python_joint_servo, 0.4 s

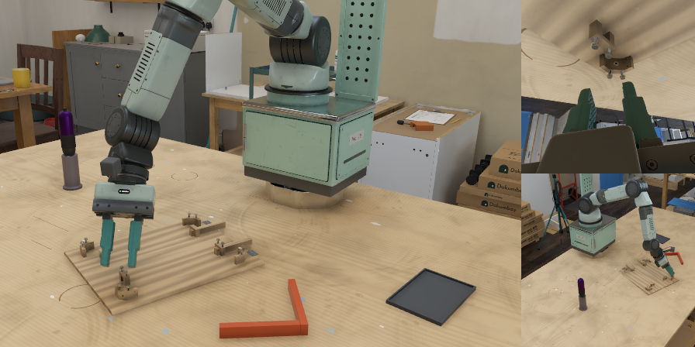R joints -7 60 -17 99 110 34 38, 594 -3 70, 49 32 -81, -64 76 -8, 31. Camera 1094 614 485, -78 -53 -33, -57 82 2
arm.servo_j([-0.122, 1.050, -0.289, 1.734, 1.913, 0.588, 0.660])
arm.gripper.move(0.031)

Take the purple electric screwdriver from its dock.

arm.servo_j([-0.108, 0.862, -0.379, 1.753, 1.441, 0.699, 0.931])
arm.gripper.move(0.063)
